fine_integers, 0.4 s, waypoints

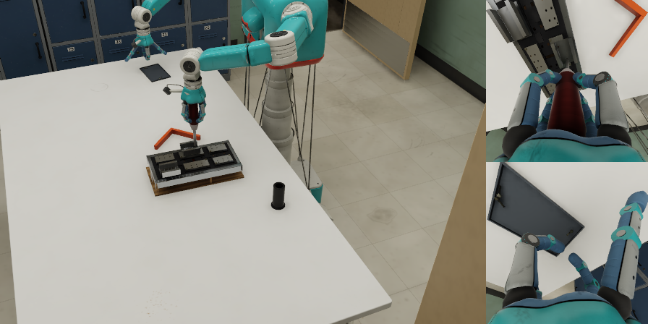R 541 -343 55, 0 0 -100, 12 -99 0, 13, tips 0 -14 111, 93 0 111, 0 13 111, -93 0 111. L 471 443 204, 2 0 -100, 50 -86 1, 26, tips 0 21 122, 19 0 122, 0 -19 122, -19 0 122. Base. Camera 754 2011 1233, -22 -76 -61, -96 28 1
54069,-34258,5533,31327,1915,20,1289,0,-1353,11087,9315,0,11127,0,1276,11075,-9343,0,11103,47131,44276,20394,30268,8198,277,2597,0,2063,12209,1946,0,12209,0,-1875,12188,-1855,0,12167,0,0,0

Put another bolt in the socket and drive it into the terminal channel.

54072,-34270,5579,31329,1915,24,1300,0,-1360,11084,9625,0,10824,0,1226,11109,-9663,0,10791,47142,44330,19928,30244,8192,137,1139,100,-844,10389,-1856,-100,9100,300,2025,8788,1747,-100,9364,18,-1,0
